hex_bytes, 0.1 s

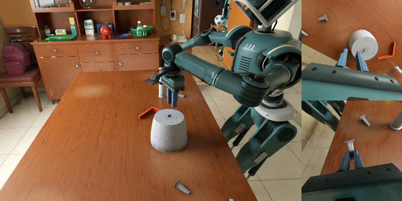R 205 652 1548, 28 68 -68, -92 -1 -38, 14. L 76 454 806, 1 100 0, -41 1 91, 26. Base. Camera 716, -1 48 88, 100 3 0

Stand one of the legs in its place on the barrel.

8FE85E7B583C7BB7D5FFF86E6F77FF800800800C31800800800
